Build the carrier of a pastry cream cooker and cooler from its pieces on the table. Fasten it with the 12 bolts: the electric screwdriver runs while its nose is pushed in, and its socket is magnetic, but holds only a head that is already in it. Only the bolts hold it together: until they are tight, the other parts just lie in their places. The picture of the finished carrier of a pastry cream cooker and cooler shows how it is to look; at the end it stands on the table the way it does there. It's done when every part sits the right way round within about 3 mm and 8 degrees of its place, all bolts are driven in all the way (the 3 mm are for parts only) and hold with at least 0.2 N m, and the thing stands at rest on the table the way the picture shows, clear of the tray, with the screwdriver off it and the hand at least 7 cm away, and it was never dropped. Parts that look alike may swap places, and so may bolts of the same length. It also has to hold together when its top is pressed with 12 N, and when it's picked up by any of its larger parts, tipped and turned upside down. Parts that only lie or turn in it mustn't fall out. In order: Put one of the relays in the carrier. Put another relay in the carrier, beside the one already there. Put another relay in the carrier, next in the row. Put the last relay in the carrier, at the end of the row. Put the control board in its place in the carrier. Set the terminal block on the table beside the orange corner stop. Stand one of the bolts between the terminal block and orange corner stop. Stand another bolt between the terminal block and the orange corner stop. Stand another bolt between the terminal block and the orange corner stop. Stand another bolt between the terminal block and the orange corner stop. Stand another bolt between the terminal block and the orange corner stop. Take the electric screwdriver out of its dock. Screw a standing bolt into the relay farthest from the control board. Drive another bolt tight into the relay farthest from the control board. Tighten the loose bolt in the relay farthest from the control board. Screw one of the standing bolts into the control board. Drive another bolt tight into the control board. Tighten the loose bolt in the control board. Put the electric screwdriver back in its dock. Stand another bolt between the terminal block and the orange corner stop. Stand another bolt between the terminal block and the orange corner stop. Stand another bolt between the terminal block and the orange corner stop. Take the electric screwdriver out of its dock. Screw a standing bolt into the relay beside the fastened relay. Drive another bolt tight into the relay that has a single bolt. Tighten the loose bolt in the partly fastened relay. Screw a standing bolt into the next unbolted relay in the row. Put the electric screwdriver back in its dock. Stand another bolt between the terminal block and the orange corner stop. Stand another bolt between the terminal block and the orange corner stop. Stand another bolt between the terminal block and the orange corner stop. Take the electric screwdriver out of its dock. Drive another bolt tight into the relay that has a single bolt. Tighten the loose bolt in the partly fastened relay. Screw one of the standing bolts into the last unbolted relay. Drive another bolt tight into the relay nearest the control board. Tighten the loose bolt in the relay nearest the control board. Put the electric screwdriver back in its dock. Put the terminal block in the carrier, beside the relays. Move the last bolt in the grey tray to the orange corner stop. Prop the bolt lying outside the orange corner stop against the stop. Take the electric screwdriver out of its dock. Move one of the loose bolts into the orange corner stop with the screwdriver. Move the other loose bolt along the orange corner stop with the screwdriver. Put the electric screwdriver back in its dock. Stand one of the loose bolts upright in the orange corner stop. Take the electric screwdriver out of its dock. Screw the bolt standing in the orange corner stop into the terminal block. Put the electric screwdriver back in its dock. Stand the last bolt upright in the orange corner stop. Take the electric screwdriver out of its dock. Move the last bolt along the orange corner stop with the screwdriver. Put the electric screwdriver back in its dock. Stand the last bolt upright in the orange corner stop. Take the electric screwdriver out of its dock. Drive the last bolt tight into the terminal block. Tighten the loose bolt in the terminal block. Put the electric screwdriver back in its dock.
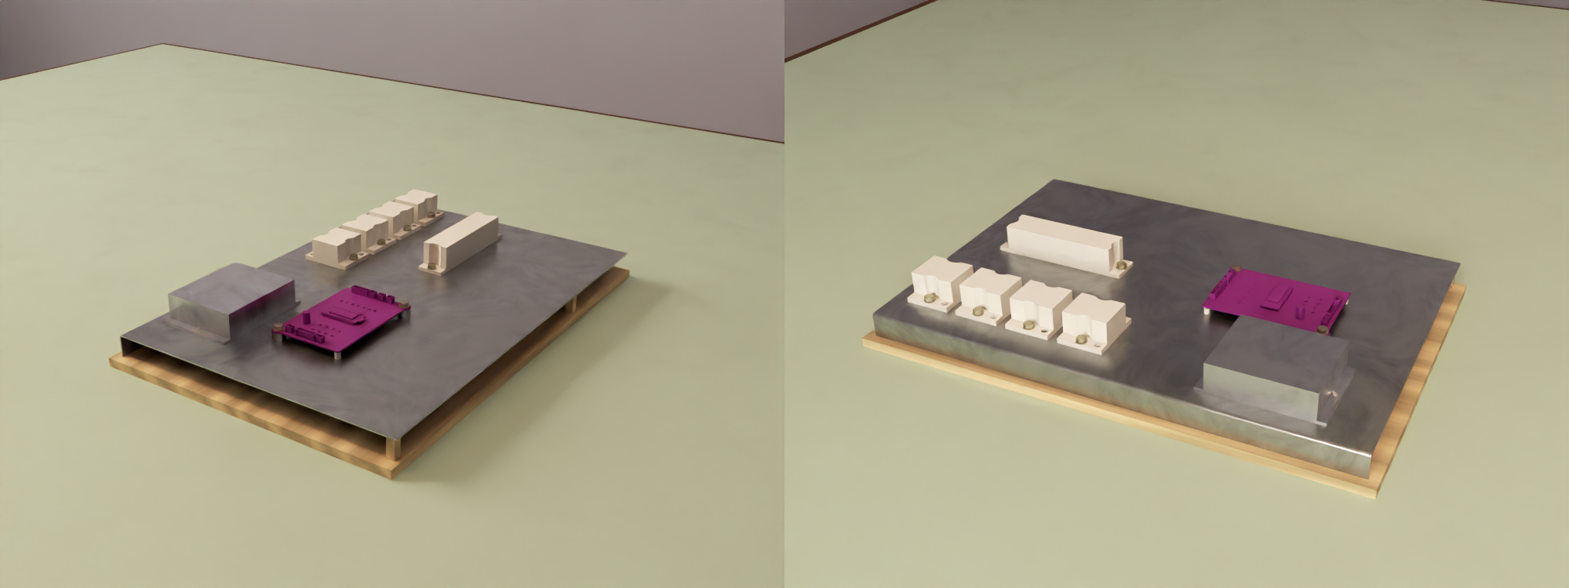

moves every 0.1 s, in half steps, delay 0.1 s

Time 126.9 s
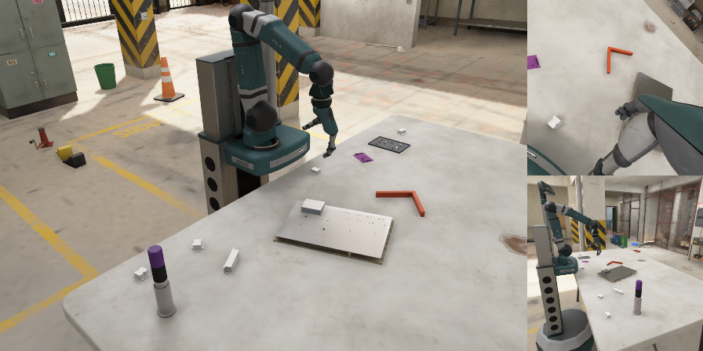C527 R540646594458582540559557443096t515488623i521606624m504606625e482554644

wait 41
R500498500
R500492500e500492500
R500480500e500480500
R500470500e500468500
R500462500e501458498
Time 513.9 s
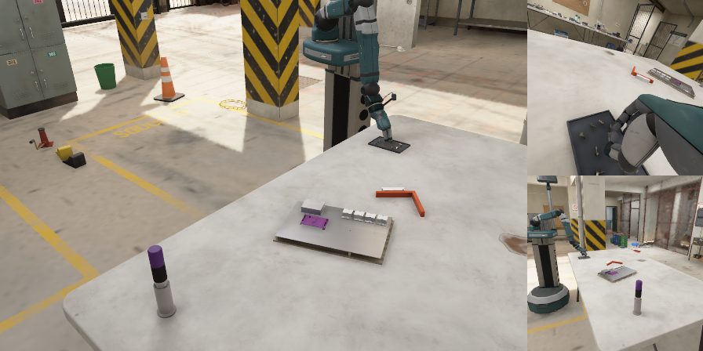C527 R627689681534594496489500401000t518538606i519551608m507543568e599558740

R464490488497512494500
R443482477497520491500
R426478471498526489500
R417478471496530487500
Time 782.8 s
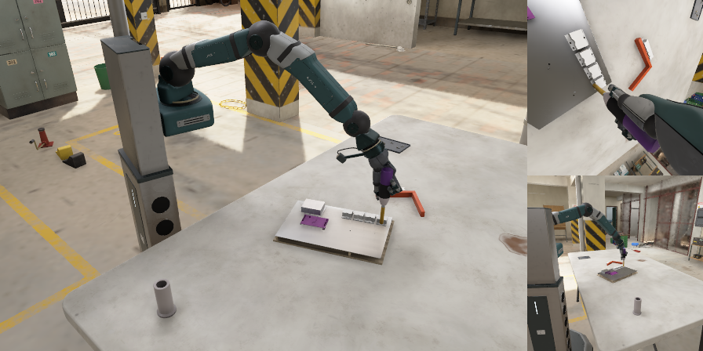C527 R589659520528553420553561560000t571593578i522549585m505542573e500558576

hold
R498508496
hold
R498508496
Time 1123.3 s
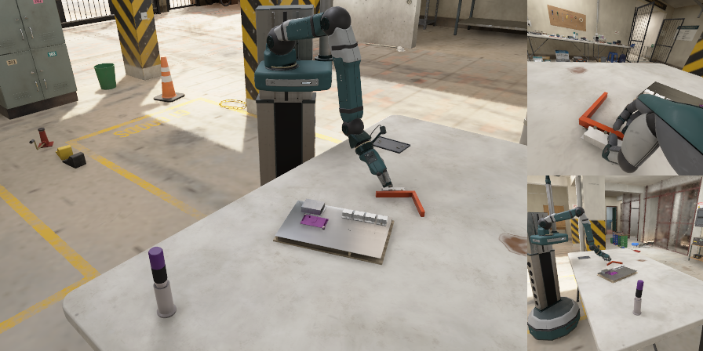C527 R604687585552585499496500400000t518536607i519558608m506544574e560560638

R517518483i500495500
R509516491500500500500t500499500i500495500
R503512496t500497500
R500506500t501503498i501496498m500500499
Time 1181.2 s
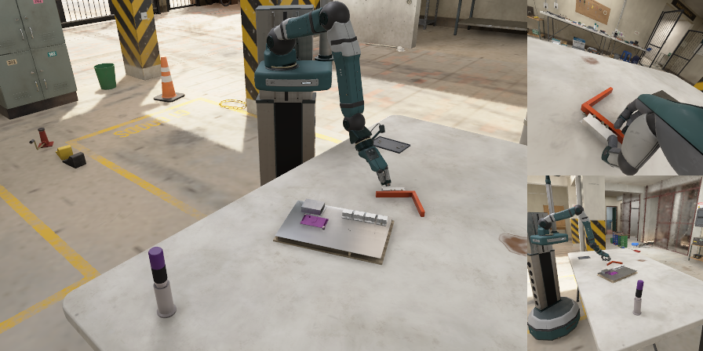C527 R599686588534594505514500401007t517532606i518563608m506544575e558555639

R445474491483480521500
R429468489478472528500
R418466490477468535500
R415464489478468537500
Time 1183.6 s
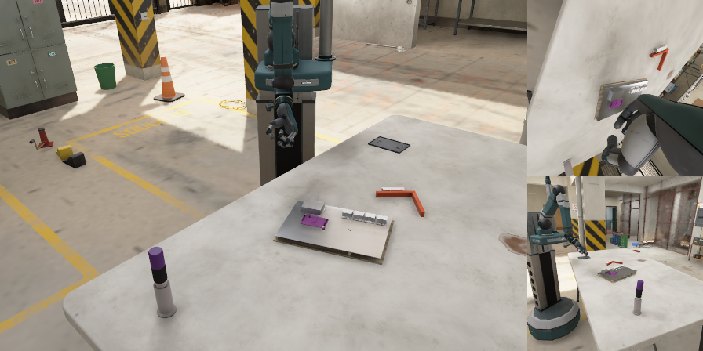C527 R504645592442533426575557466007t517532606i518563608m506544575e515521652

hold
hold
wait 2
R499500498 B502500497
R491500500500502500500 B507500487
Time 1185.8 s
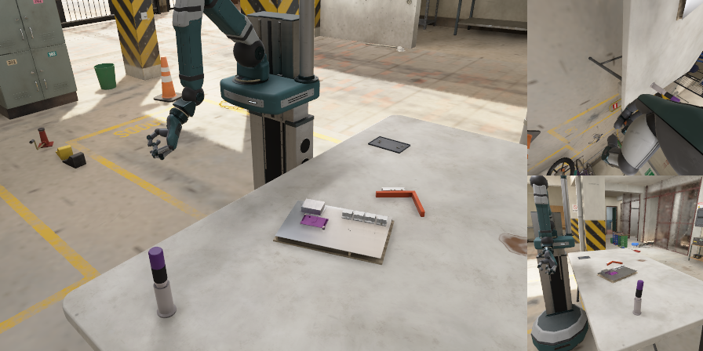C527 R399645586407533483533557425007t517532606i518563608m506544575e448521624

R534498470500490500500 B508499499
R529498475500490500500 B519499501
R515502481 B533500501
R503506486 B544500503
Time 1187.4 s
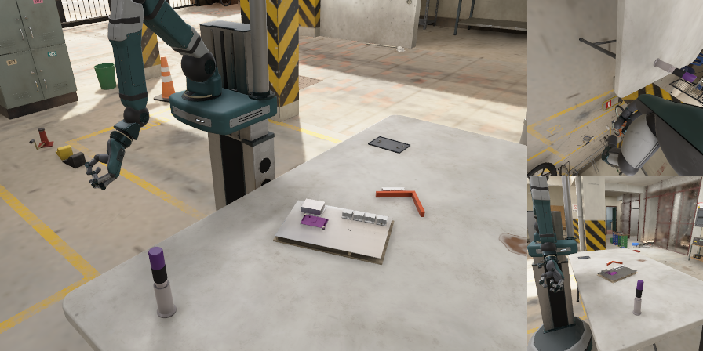C527 R367645538409533475540557428007t517532606i518563608m506544575e410521580

R522502476500492500500 B514500536
R531500474500490500500 B518501548
R536500475500490500500 B521501558
R536500479500490500500 B524501565
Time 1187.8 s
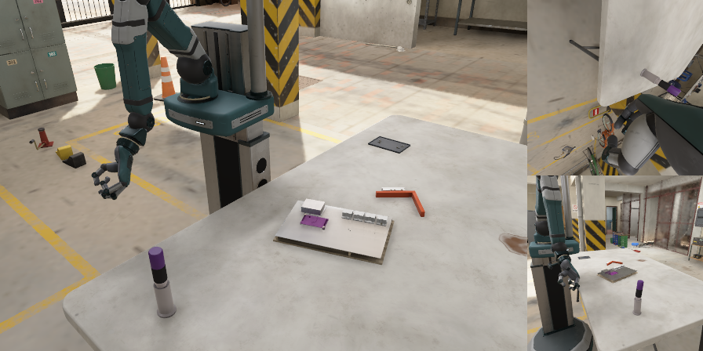C527 R383645516416533456555556438007t517532606i518563608m506544575e417521567

R531500481500492500500 B526502572
R527500486500492500500 B528502578
R525500490500494500500 B529502579
R517500495 B529502579
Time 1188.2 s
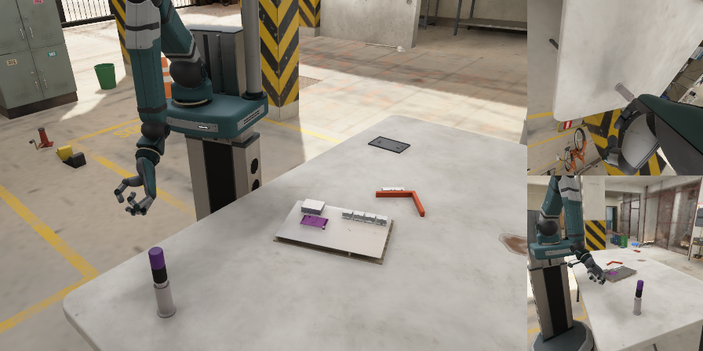C527 R407645495430533437568556453007t517532606i518563608m506544575e425521554

R509500498500498500500 B528502579
B527502576
R497500502500502500500 B526502571
R489500502 B524502565
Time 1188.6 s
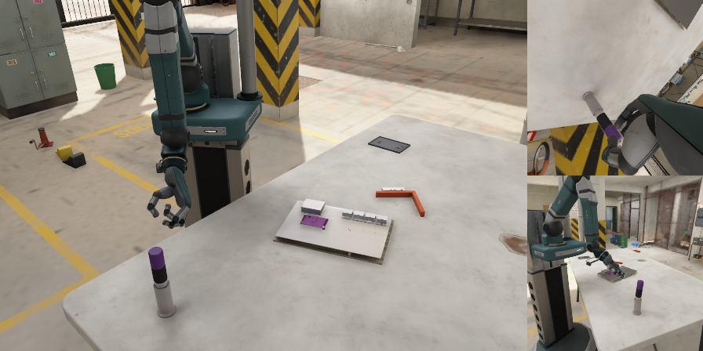C527 R434645478447533422578556471007t517532606i518563608m506544575e438521540

R482500500500504500500 B521502556
R474498501500506500500 B518501546
R467498499500508500500 B514501536
R463500497500510500500 B509501526
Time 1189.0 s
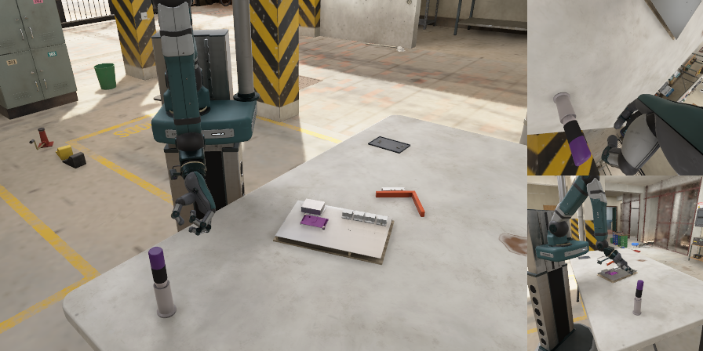C527 R450645469457533416580556481007t517532606i518563608m506544575e448521530

R459500497500510500500 B505501514
R458500499500510500500
R460500498500510500500
R470500499500508500500
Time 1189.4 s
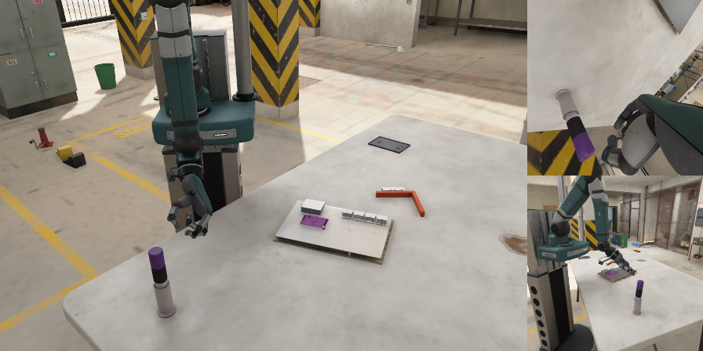C527 R446645468454533418580556478007t517532606i518563608m506544575e447521528

R483498499
hold
hold
hold
hold
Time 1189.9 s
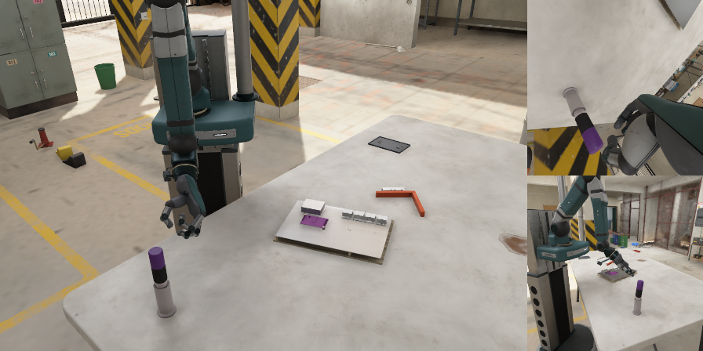C527 R442645467452533419579556476007t517532606i518563608m506544575e445521528

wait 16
Rt500499501i500502501
Rt500488510i499515507m499501505
Rt500465516i498534510m498523532
Rt499446508i498553503m497561540
Rt495445492i504550493m499576528
Rt497465488i504529491m500568503
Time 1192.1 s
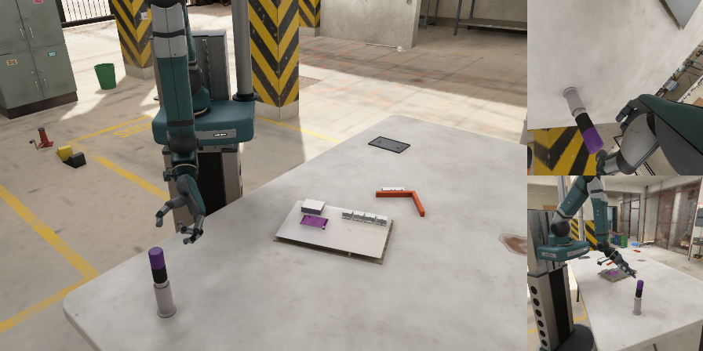C527 R442645467452533419579556476085t517491621i516605617m504577613e445521528

Rt498481488i505516492
Rt501492493m500515494
hold
Rt501499498
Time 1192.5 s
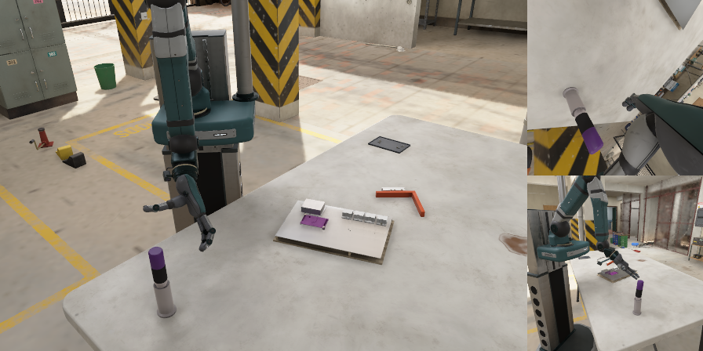C527 R442645467452533419579556476096t514465608i521628608m504629609e445521528

hold
hold
R496512489499498504500
R491532471497494511500
R487540466497492516500
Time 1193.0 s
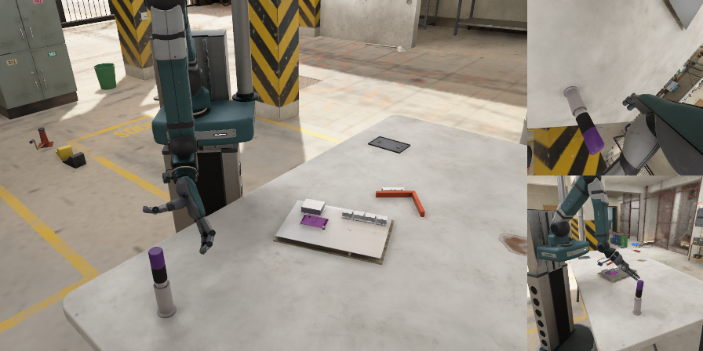C527 R442646466452532418578558477096t515464606i521630607m504630608e445522527

R488534470497492516500
R494520481497494509500
R498508492
hold
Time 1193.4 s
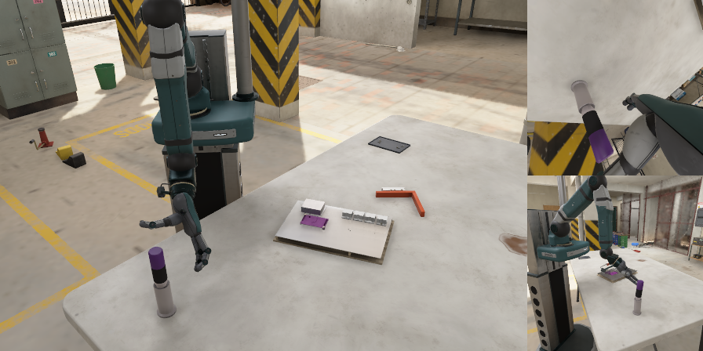C527 R440653460453525415573565479096t515464606i521630607m504630608e444530519

R500500500
hold
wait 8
R494502494500502500500
R480506477501504502500
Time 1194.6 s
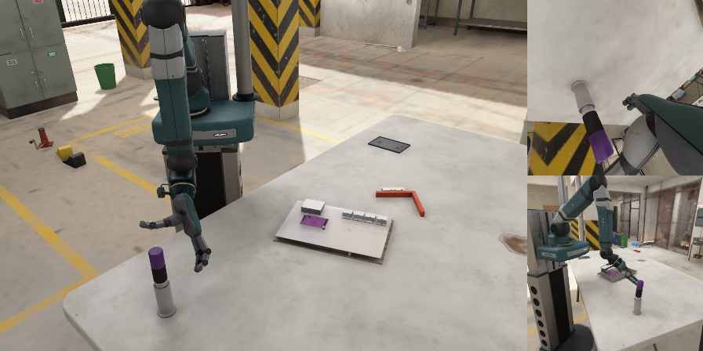C527 R440653460453525415573565479096t515464606i521630607m504630608e444530518

R467510462501508502500
R461512451502510499500
R461512451502510499500
R468512458500508500500
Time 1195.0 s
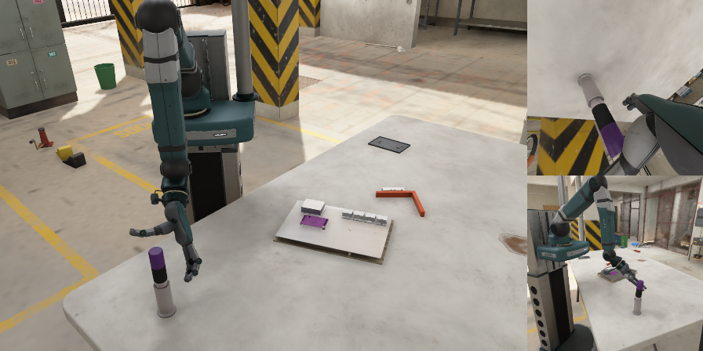C527 R434655453449526418572565476096t515464606i521630607m504630608e441532516

R475510468
R481508479500504500500
R487506485
R489506487500502500500
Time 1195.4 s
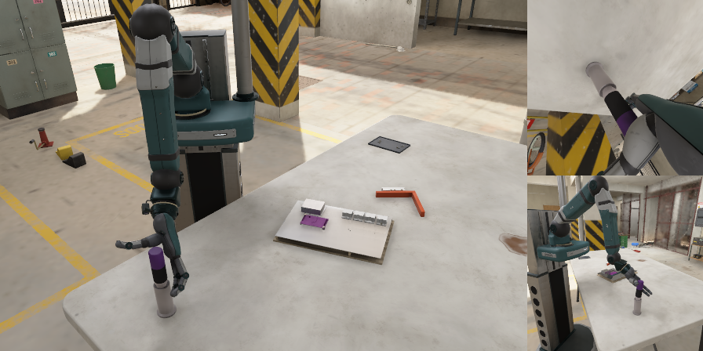C527 R428657445445526420571565472096t515464606i521630607m504630608e438536514

R492506488500502500500
hold
R498500501
hold
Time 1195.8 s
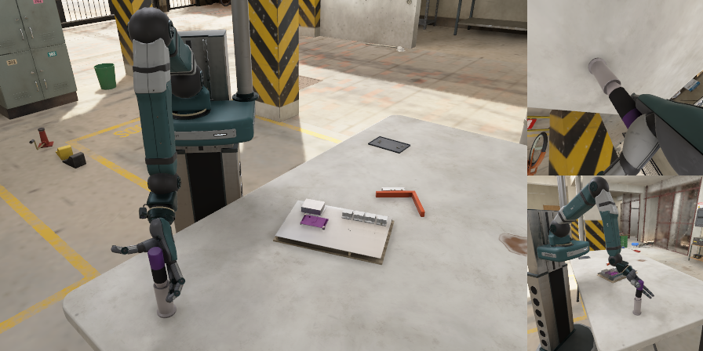C527 R426658443444526421571565472096t515464606i521630607m504630608e437537513

hold
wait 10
Rt506504503i500497502
Rt533525512i501483506m500491503
Rt558559507i502464504m501480507
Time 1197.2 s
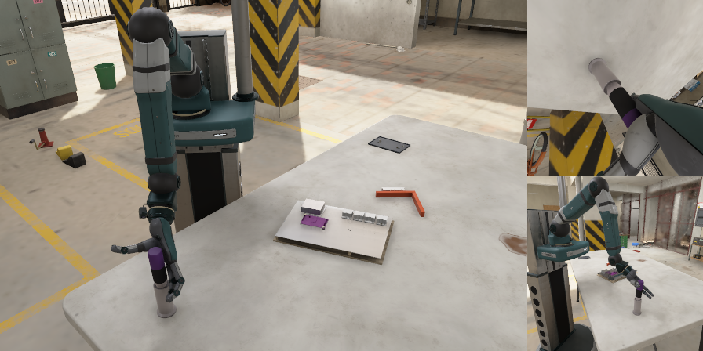C527 R426658443444526421570565471096t518465608i521628608m504630608e437537513

Rt559592487i502458497m501462504
Rt526605466i501470495m501463500
Rt498580465m500477497
Rt486544478i500494497m500489498
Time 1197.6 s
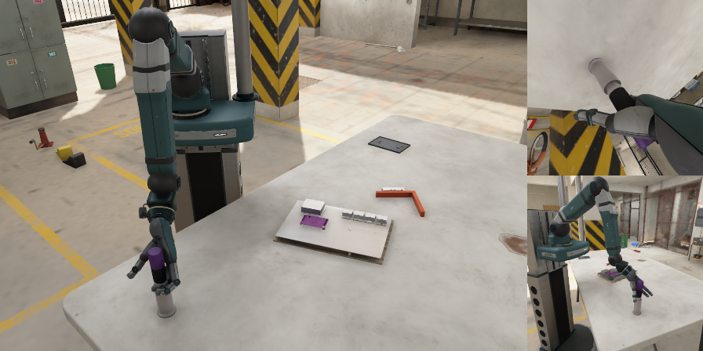C527 R426658443444526421570565471008t584565594i523584608m505591612e437537513

Rt488518490
Rt484517492i500497497
R504502501t482517494
Rt480517494
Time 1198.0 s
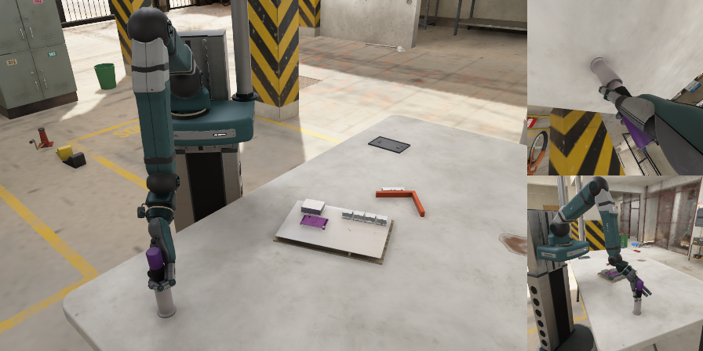C527 R425658443445525420570566473000t580581585i523580605m505585611e437537513

Rt478518493
R503504501504504494500t477519493
R498506501512506492500t476519492
R499506503517508493500t475519492
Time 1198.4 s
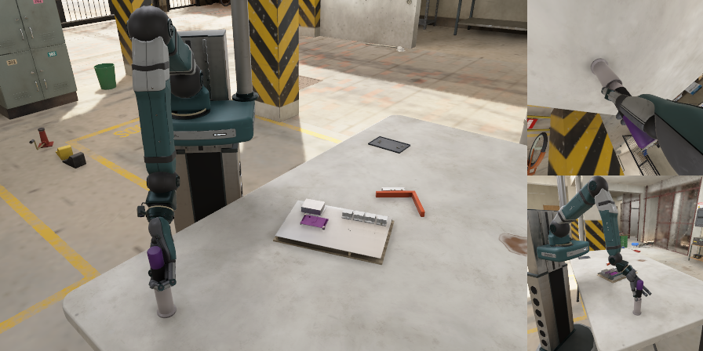C527 R425658443445527421569567475000t576584585i523580604m505584611e437536513

R502506506517508493500t474519491
R502504506517508493500t473519490i501499501
R504504505518508492500t471519490
R508502504512506492500t470519489
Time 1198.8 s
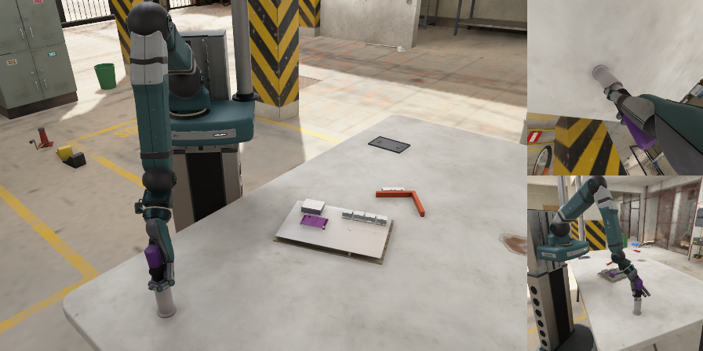C527 R424659444444537426570569481000t572587585i522580604m505584611e436534515

R511498503506504494500t476517490m500489495
R515500501505504494500t489510494m500485492
R520502502506504494500t492508496i501500500m500486492
R520504502t492507497m500488491
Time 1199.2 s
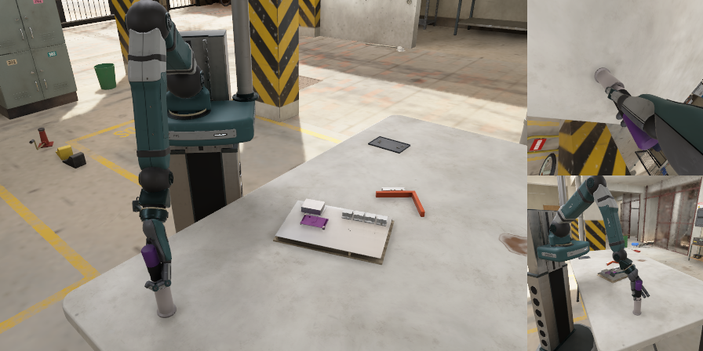C527 R423660444443542430571568483000t572589583i522581605m505573605e435533516

R519504500506502494500t492507497m500490490
R517506501506502494500m500491489
R516506499507502496500m500492489
R518504498505502496500m500493489
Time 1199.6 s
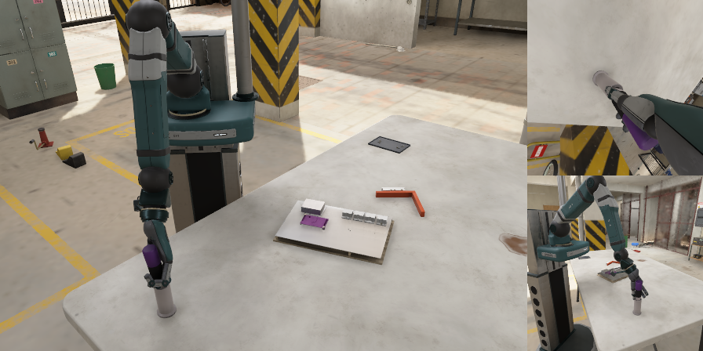C527 R423661444442546432572568485000t572589582i523581605m505562595e436533516

R514504498505502496500m500493488
R508504498m500493488
R503504497501504497500i500497498m500495490
Ri500493495m500500499
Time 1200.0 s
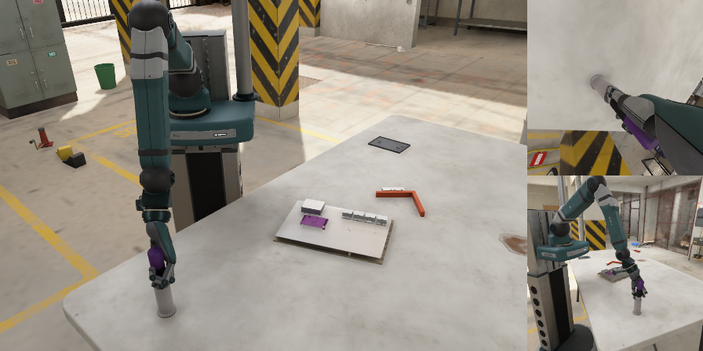C527 R425662445443550435573567488000t571591581i523581605m505552580e437533516

Ri499492495m500500498
R499500498497502499500i499493496m500499497
Ri499492496m500499496
Ri500492495m500499495
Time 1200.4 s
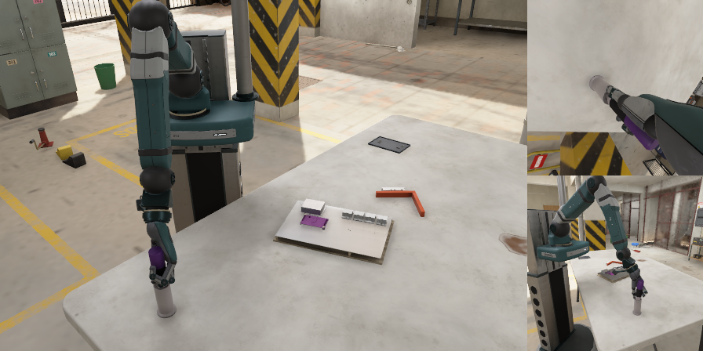C527 R426662445443551436573567488000t571591581i522572599m505551580e437533516

Ri500493495m500499495
Ri500495496
Ri500495496m500499495
Rm500499495
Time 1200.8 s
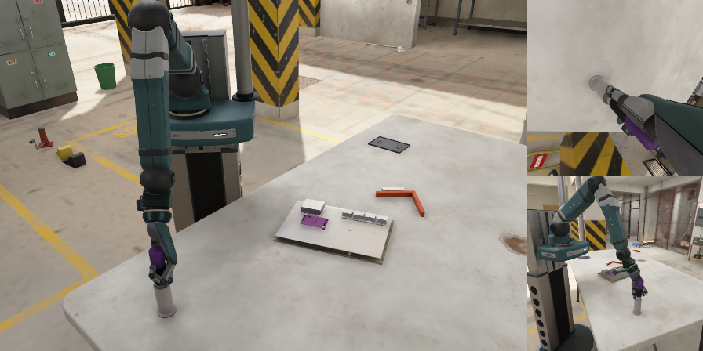C527 R426662445443551436573567488000t572591581i522565594m505550579e437533516

Ri500496496m500499495
Ri500496496m500499495
R499500498i500496496
R500496500i500496496m500499495
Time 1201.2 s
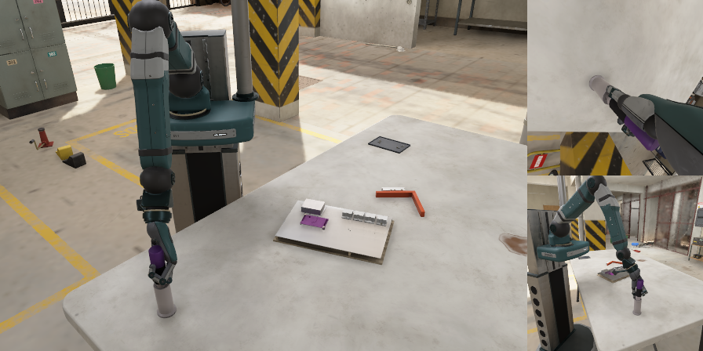C527 R426662445443551436573567488000t572591581i522563592m505548578e437533516

R500488500i500496496
R498482501m500499494
R498478501
R500474500i501496496
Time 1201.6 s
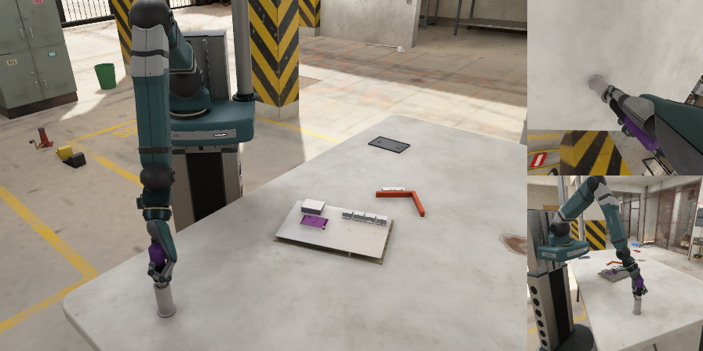C527 R426660445443550435573567487000t570592580i522562591m505548578e437532517

R500468500m500499494
R500460500
R500454500i500496496
R500450500
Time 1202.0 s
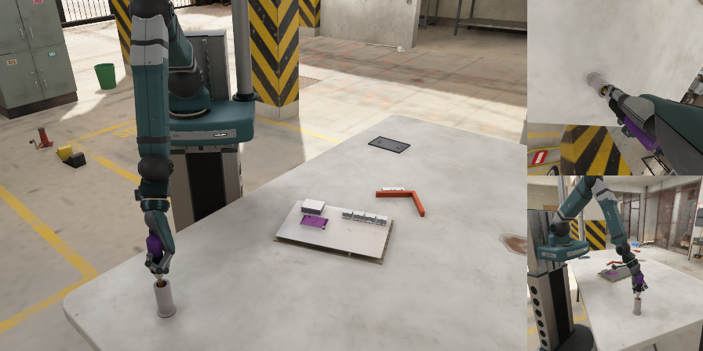C527 R426653445443550435573566486000t572592579i523561591m505547577e437527521

R498452501
R500452500i500496496
R502452499m500499494
R503456501
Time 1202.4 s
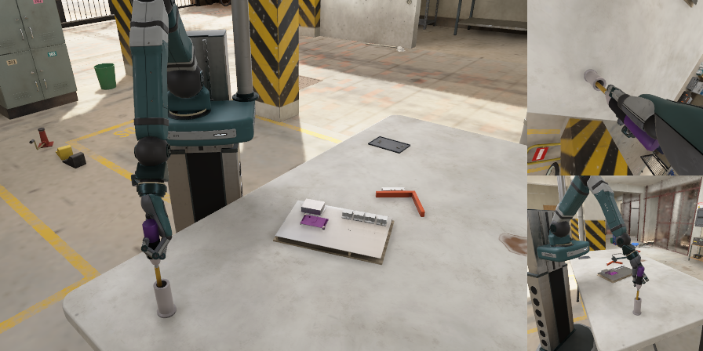C527 R425643445443550435573566486000t572592579i523560591m505546577e437521528

R501462502
R500478500m500500494
Ri499496496
hold
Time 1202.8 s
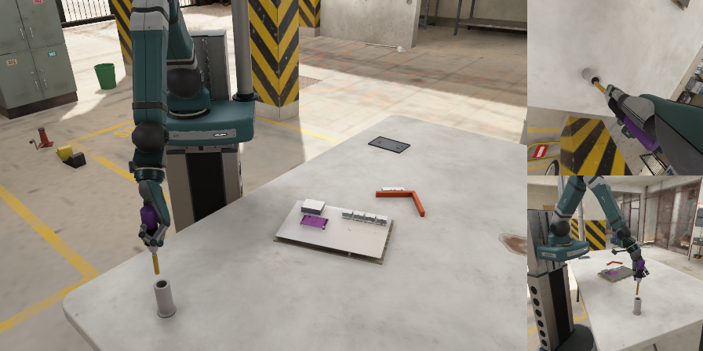C527 R426635445443550435574566486000t572591579i523560590m505545576e437517533

hold
Ri501496496
hold
hold
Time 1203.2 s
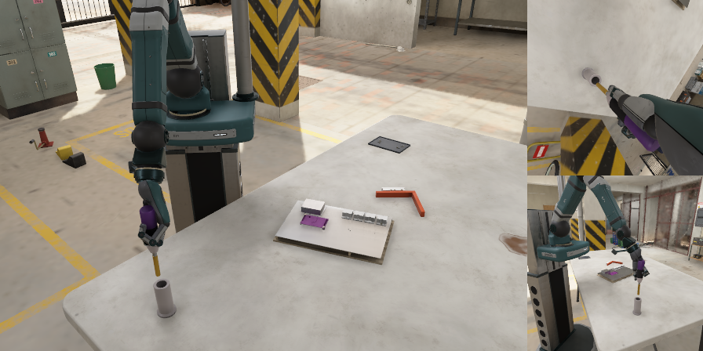C527 R425635445443550435573566486000t570593579i522558590m505545576e437517533

Ri499497496m500500494
Ri499497496
Ri499497496
Ri500497496m500500494
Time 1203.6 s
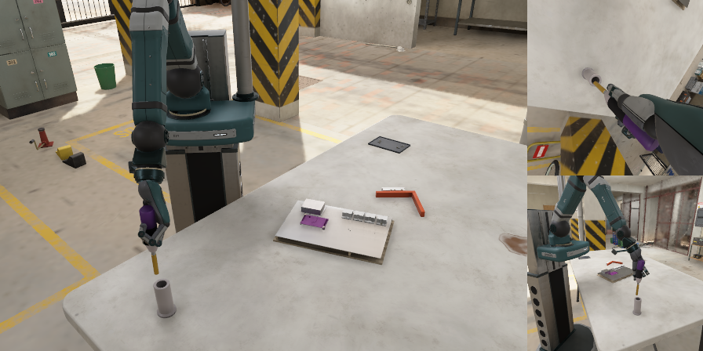C527 R425635445443550435573566486000t572593578i522557588m505545575e437517533

hold
Ri500497496m500500494
Ri500497495
Rm500500494
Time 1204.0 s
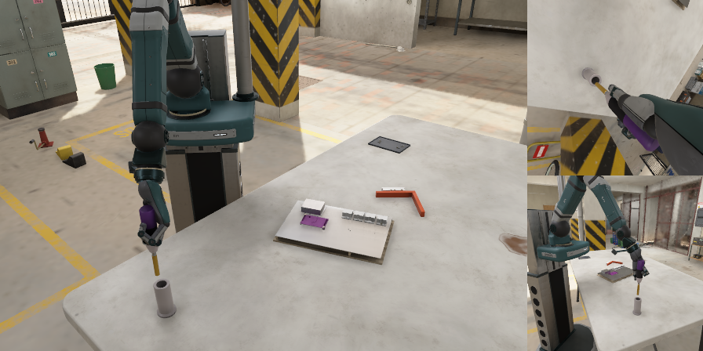C527 R425635445443550435573566486000t570594578i522555588m505544574e437517533

hold
hold
hold
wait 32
R514498498502498499500
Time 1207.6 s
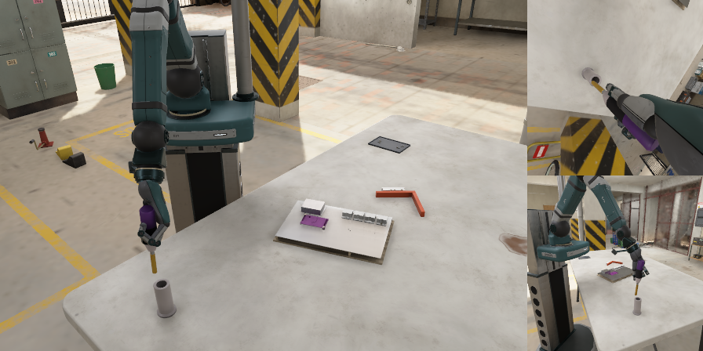C527 R425635445443550435573566486000t575591578i523555588m505544574e437517533

R539500492502492499500
R565504486501488497500
R583506484499484498500m500500494
R594504485500482500500
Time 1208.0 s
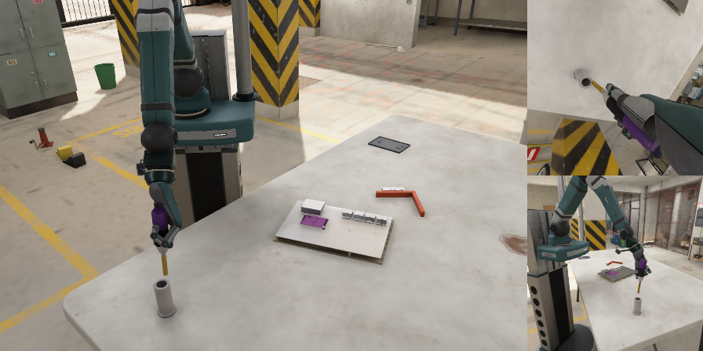C527 R435636442447551432574566491000t575591578i523555588m505544574e440518532

R601502489502480499500
R605502494501480497500
R604500496499480498500
R605500500499480498500i500497495
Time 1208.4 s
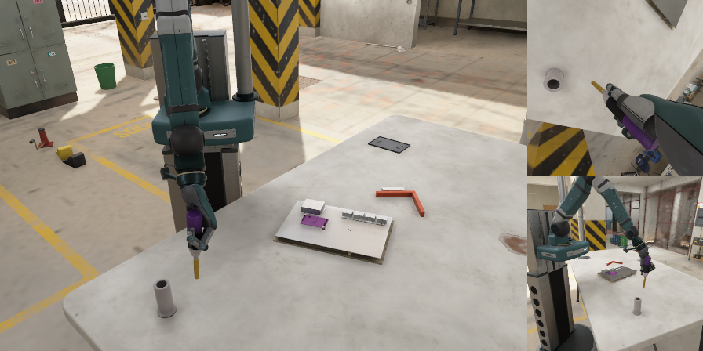C527 R459637439459550424575566503000t575591578i523555588m505544574e449520530

R606498504501480497500
R608498510501480497500
R607498514501480497500i500497495
R606500516501480497500
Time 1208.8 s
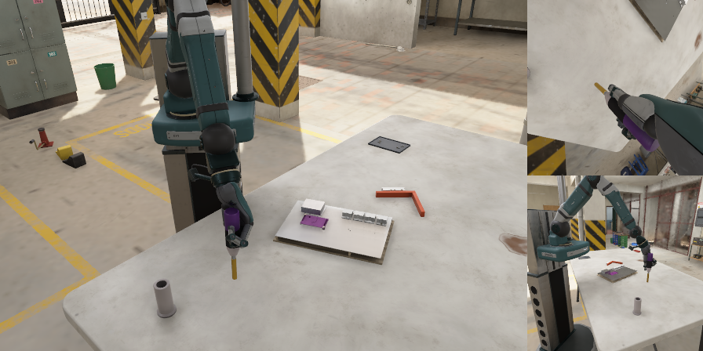C527 R481637440470551419574566514000t570593578i522554587m505543574e458522530

R605500519501480497500
R604498523501480497500i500497495m500500494
R603496526501482497500
R601496528502482499500
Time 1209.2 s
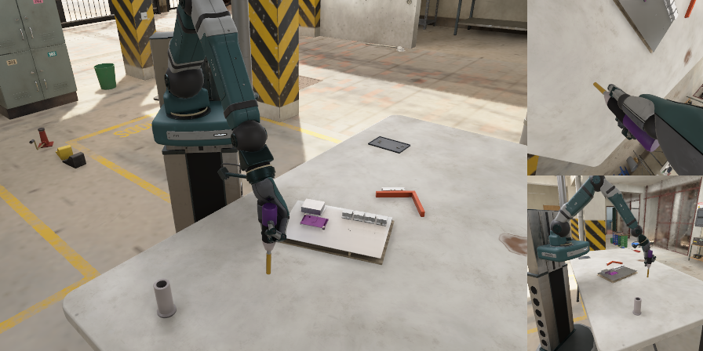C527 R503637444481551416572565524000t571593578i522553587m505543574e466524531

R600496531502480499500
R597496534499482498500
R598496536499482498500
R599498540502482499500
